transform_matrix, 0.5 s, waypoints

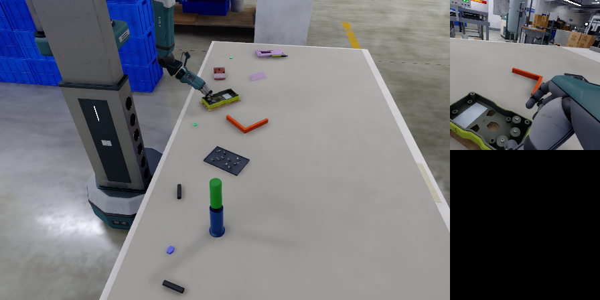R -13 -482 825, 32 -43 -84, -71 -70 10, 38, tips 15 10 117, 16 82 115, 6 43 74. Base. Camera -1209 -718 1551, 74 10 -66, 13 -99 0
matrix: 0.633 -0.707 0.317 -0.013 -0.566 -0.701 -0.434 -0.482 0.529 0.095 -0.844 0.825; gripper: 0.038; thumb: 0.015 0.010 0.117; index: 0.016 0.082 0.115; middle: 0.006 0.043 0.074
base: 0.000 0.000 0.000

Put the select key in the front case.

matrix: 0.905 -0.409 0.117 -0.024 -0.394 -0.909 -0.135 -0.464 0.161 0.076 -0.984 0.825; gripper: 0.017; thumb: 0.017 0.023 0.106; index: 0.017 0.068 0.108; middle: 0.006 0.043 0.075
